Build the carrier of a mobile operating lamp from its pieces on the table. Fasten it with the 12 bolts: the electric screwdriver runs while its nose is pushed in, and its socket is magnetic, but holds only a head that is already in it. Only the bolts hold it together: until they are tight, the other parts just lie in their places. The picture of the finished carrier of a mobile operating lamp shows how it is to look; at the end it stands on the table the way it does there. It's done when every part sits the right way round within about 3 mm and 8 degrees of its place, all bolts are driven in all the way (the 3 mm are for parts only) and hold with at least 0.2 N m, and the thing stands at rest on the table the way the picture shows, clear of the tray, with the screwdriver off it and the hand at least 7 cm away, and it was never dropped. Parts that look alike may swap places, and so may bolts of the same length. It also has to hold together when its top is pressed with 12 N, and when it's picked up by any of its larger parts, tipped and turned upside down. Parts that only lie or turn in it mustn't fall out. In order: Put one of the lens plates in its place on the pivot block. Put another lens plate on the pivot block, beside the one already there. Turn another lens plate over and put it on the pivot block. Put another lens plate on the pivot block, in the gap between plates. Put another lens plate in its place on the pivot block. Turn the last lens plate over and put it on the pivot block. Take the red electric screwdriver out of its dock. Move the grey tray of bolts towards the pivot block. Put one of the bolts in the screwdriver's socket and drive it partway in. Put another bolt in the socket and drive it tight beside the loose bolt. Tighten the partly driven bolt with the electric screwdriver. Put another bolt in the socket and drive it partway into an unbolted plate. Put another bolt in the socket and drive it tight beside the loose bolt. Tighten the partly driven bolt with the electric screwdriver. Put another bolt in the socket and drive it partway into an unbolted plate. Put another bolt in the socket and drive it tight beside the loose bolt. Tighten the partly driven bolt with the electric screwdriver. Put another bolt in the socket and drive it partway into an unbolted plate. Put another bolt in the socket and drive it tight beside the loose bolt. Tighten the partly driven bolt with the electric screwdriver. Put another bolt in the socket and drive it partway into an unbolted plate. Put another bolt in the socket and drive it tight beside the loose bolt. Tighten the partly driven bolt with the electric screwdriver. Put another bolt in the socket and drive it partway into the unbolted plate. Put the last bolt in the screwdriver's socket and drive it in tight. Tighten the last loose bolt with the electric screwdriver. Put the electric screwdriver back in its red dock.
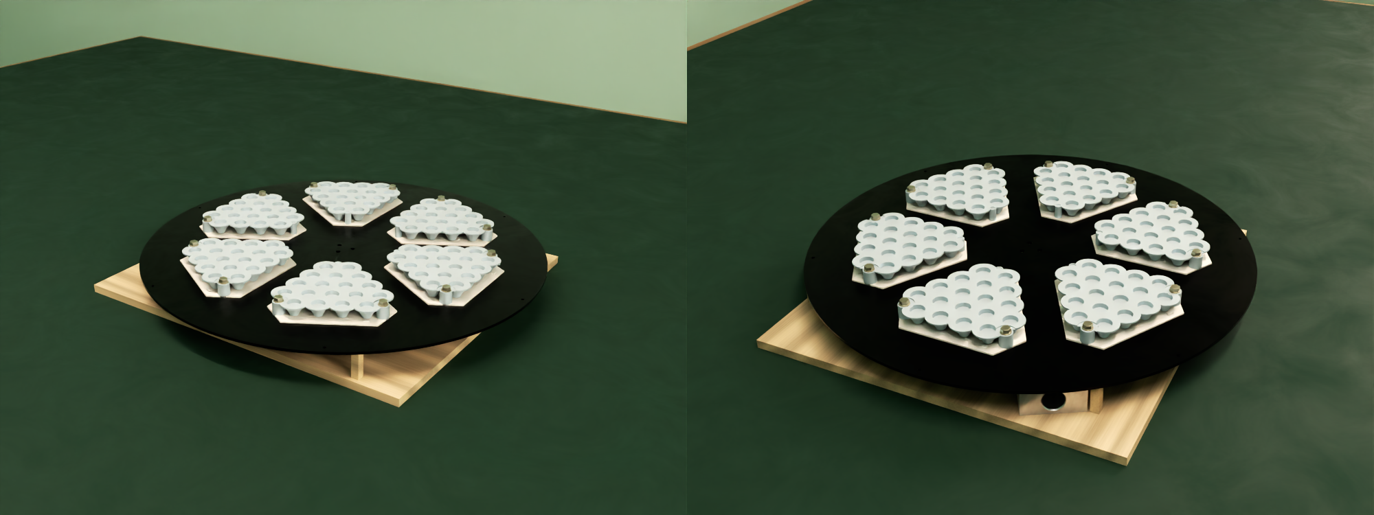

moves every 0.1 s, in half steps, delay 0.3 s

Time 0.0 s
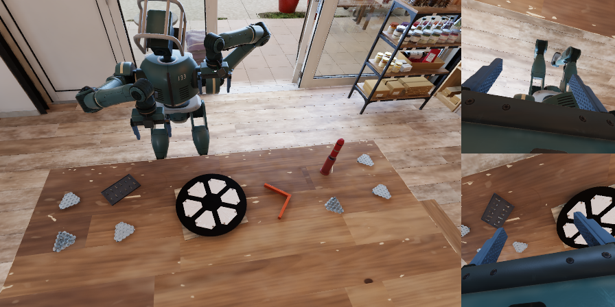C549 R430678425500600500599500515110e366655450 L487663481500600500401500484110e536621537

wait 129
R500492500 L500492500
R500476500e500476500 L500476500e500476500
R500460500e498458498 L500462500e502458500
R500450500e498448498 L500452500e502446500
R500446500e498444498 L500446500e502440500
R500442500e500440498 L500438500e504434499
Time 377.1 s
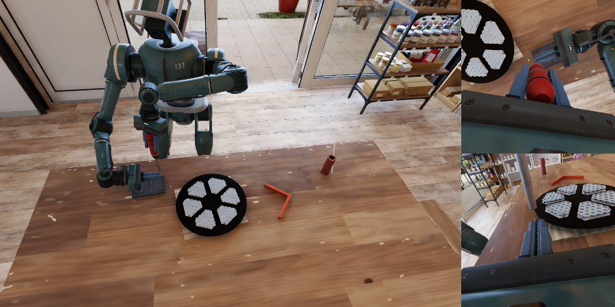C549 R431723410597515521522498402001e352709468 L430678408490597476407500538029e507622444

hold
hold
hold
hold
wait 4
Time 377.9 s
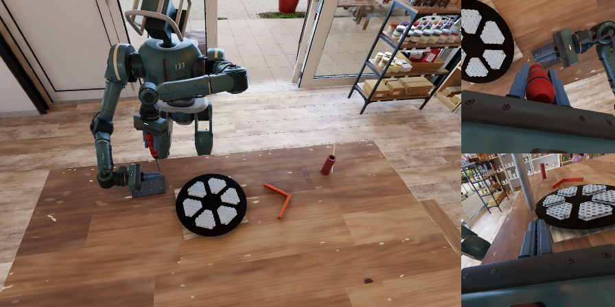C549 R431722410597513521521500402001e352709469 L430678408490597476407500538029e507622444

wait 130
L500500500
L500508498
L498518498
L498518498
L500512500
L500508502
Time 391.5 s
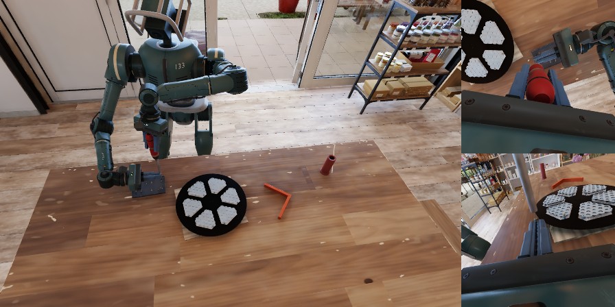C549 R431722410597513521521500402001e352709469 L430678408490597476407500538029e507623443

L500506502500496500500
L502504500500474500500
L504504499500450500500
L504502499500438500500
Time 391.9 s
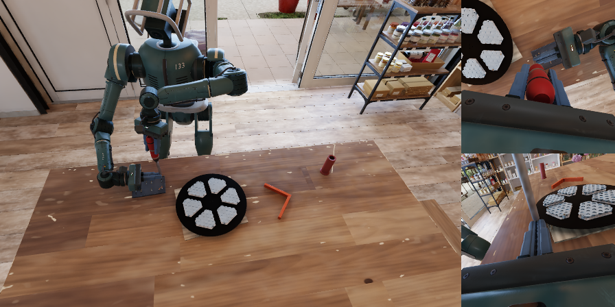C549 R431723410597513521521501402001e352709469 L430682408490597476407500538029e507624443

L504500501500436500500
L504500501500436500500e470482504
L504500501500436500500
L505500503500436500500
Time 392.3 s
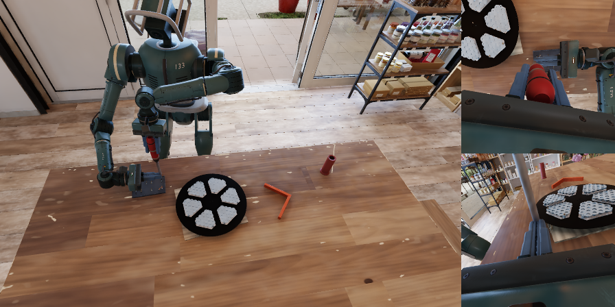C549 R431723410597513521521501402001e352709469 L430682408500597474400500501029e504622443

L505500503500436500500
L505500503500436500500
L503502504500440500500
L500502502500464500500
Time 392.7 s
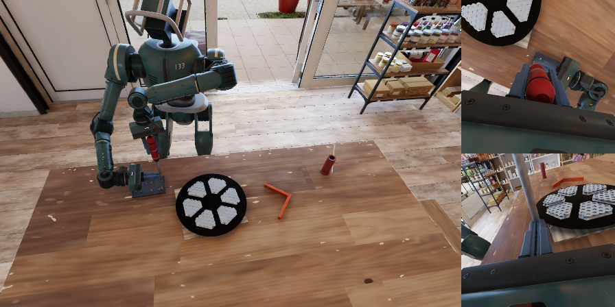C549 R431723410597513521521500402001e352709469 L431682408510597476409500459029e497619444

L500502500500488500500
L500500500
hold
hold
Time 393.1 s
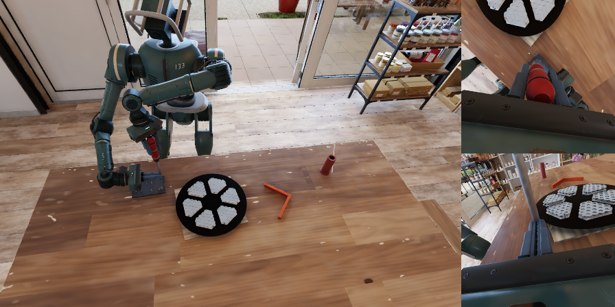C549 R431723410597513521521500402001e352709469 L432682408519597482432500427029e492619444

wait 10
R500498500500500500514
R500498500500500500506
hold
hold
hold
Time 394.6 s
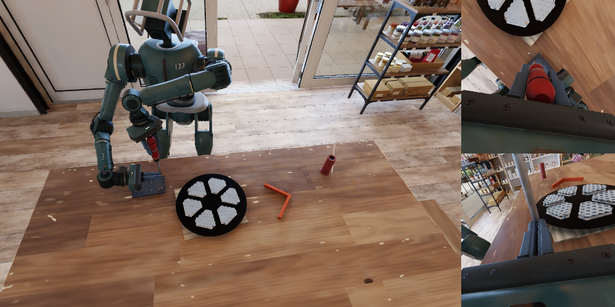C549 R431722410597514521521500402007e352709469 L432682408519597482432500426029e492619444

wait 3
L500498502
hold
L500492500
R496498499 L500486500
R489500498503500504503 L504480499502502500500
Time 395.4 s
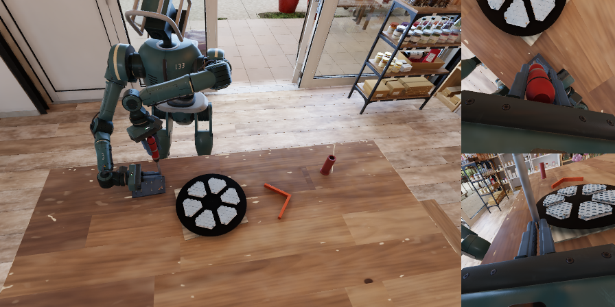C549 R431722410597514521521500402006e352709469 L432682408519597482432500426029e492619444

R483506497506502511500 L509476494502506500500
R481506496512504520500 L521484483500514500500
R477510497521506530500 L537494474500522500500e537498502
R477514497527510539500 L550508465500530502500
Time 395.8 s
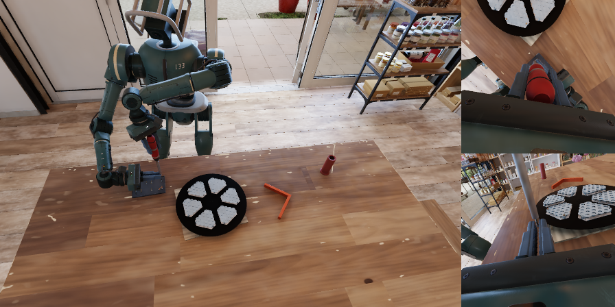C549 R430722409597514521521501402009e352709469 L433680408519597483432500427029e492618444

R479516496530516547500 L557518458500536502500
R479518496531518551500 L560528453500540500500
R479518496529520551500 L563530450500542500500
R479516496527524550500 L560532453500540500500
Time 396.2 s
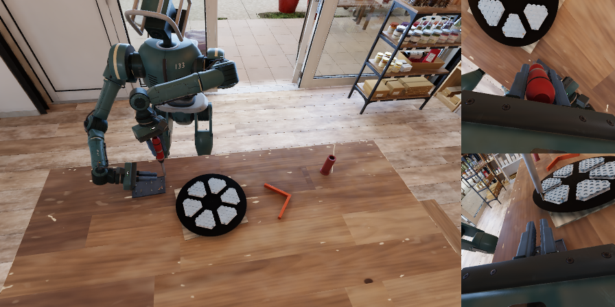C549 R426724409594528520516516403009e346704468 L438679404516597481423500436029e500618444

R479516496524526546500 L553534458498534498500
R475516497522530546500 L539534469498524498500
R474516495522534548500 L523532481500514500500
R472514494520538549500 L512528489500508500500
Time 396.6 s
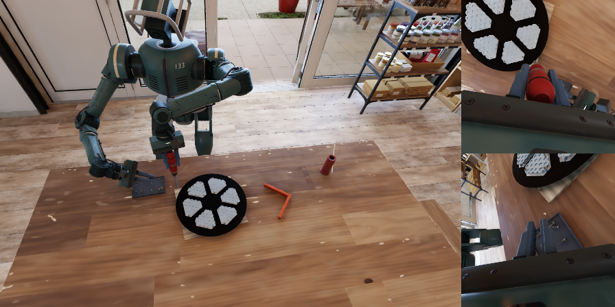C549 R421728408578560517487542410009e340697464 L453686392508597477406499465029e512625444

R474512495516538548500 L503520495
R475512497511538545500 L500510498
R477512497509540543500
R476512495507542543500
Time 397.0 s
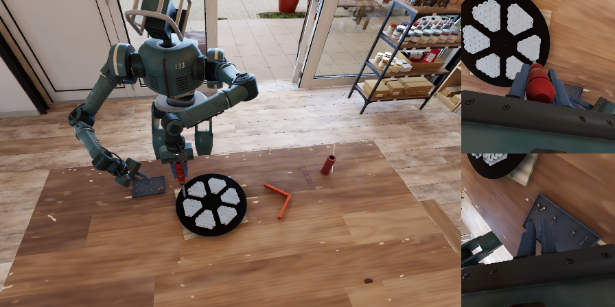C549 R416732407559579512455546423009e338690460 L458693387505597475403500478029e517630443

R474510495503544544500
R477512497500542541500
R479518496499536533500
R485524495497526525500
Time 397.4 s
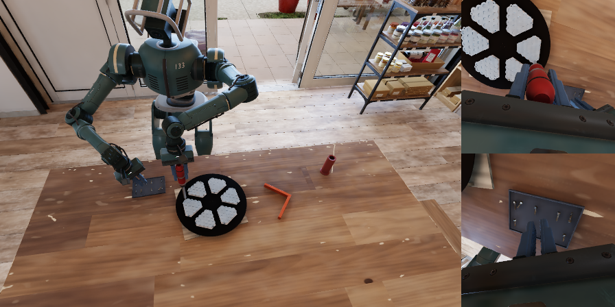C549 R410735406529596506418527449009e340685456 L459695386505597475402500478029e517631443

R489526496497516517500
R494522499498510509500
R496516503
R500508502
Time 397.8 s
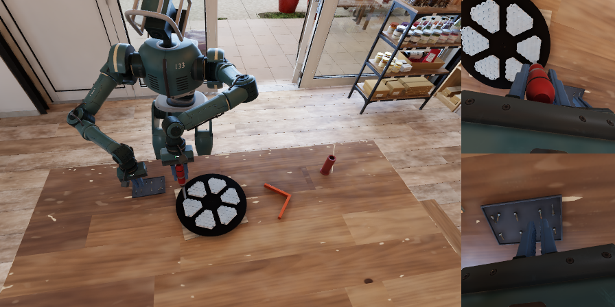C549 R405738405506600502404506471009e345683453 L459695386505597475402500478029e517631443

R500504500
hold
hold
hold
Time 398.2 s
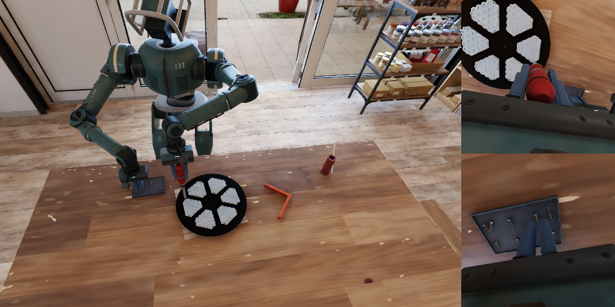C549 R404742405500600500403500478009e346684453 L459695386505597475402500478029e517631443

hold
hold
hold
hold
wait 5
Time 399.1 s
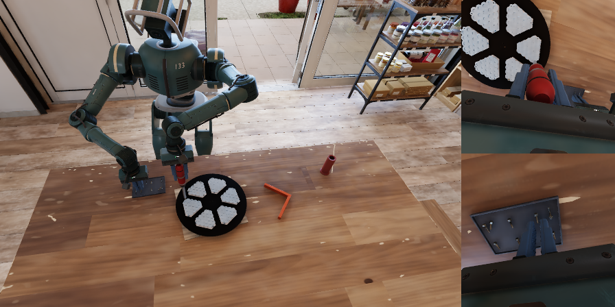C549 R404742405500600500403500477009e346684453 L459695386505597475402500478029e517631443

hold
hold
hold
hold
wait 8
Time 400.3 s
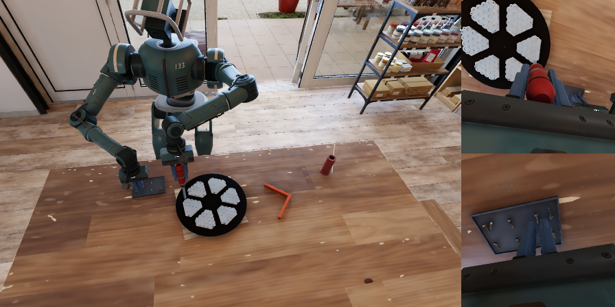C549 R404742405500600500403500477009e346684453 L459695386505597475402500478029e517631443

hold
hold
hold
hold
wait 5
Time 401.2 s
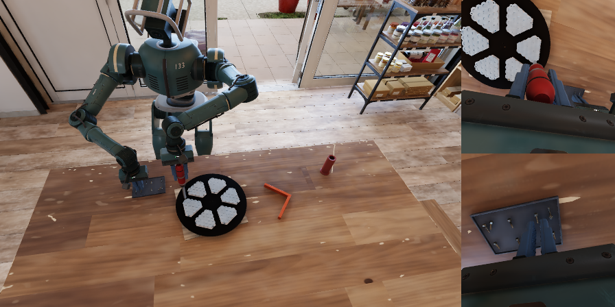C549 R404742405500600500403500477009e346684453 L459695386505597475402500478029e517631443

hold
hold
hold
hold
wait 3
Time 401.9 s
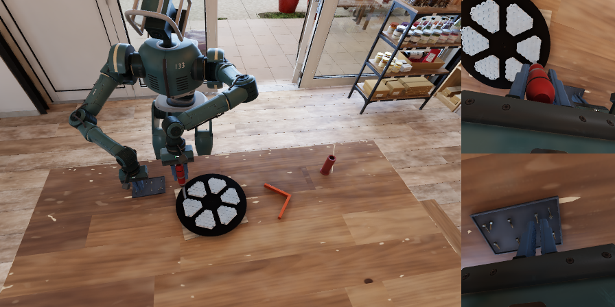C549 R404742405500600500403500477009e346684453 L459695386505597475402500478029e517631443

hold
hold
hold
hold
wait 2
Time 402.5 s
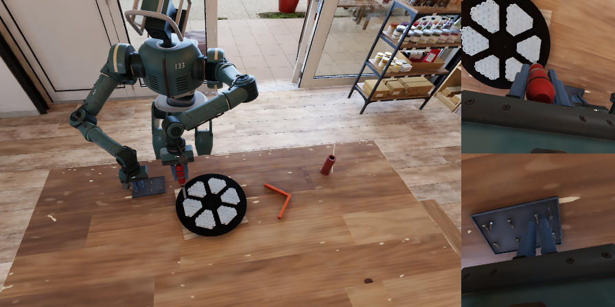C549 R404742405500600500403500477009e346684453 L459695386505597475402500478029e517631443

hold
hold
hold
hold
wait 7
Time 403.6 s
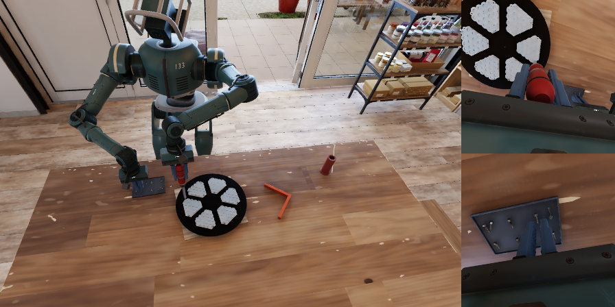C549 R404742405500600500403500477009e346684453 L459695386505597475402500478029e517631443

hold
L500500500
L500500498
L500502498
hold
L500502500
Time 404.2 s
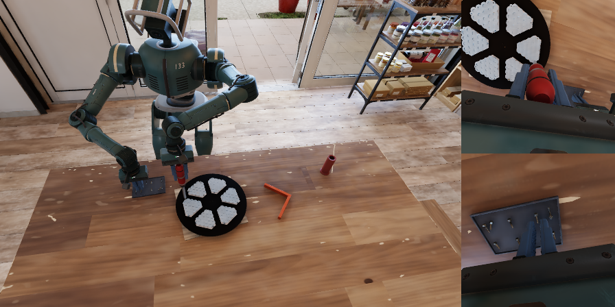C549 R404742405500600500403500477009e346684453 L459695386505597475402500478029e517631443

L500504500
L500504500e496496501
L500504500
L500504500
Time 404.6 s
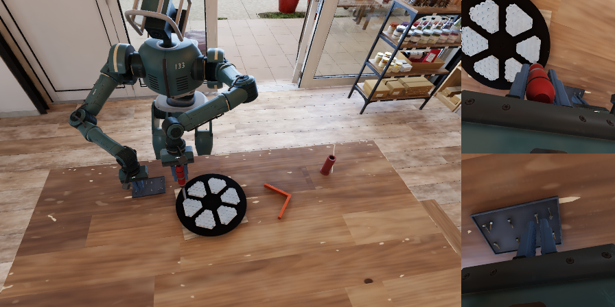C549 R404742405500600500403500477009e346684453 L459696386505597475402500478029e517631443

L500506500
R500500500
hold
hold
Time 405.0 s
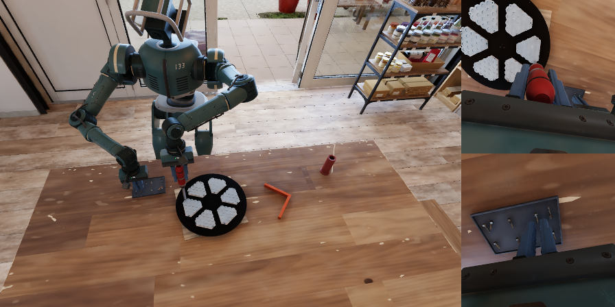C549 R404742405500600500403500477009e346685453 L459696386505597475402500478029e516631443

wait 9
L500500500
L500496500
L498494498
hold
L498498500
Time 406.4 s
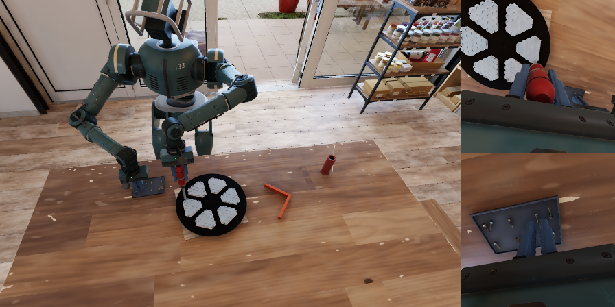C549 R404742405500600500403500477009e346685453 L459696386505597475402500478029e516631443

L500502500
L502504500
hold
L500500502
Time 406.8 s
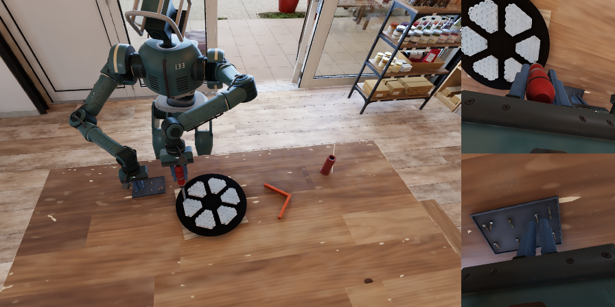C549 R404742405500600500403500477009e346685453 L458696386505597475402500478029e516631443

hold
hold
L500498500
hold
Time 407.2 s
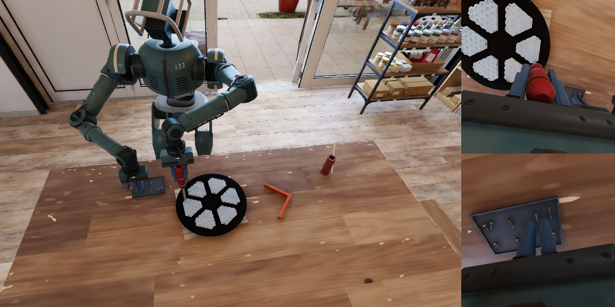C549 R404742405500600500403500477009e346685453 L458697386505597475402500478029e516631443

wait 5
L500502500
L500506500
L500506500
L500506500
L500504502
L498502502
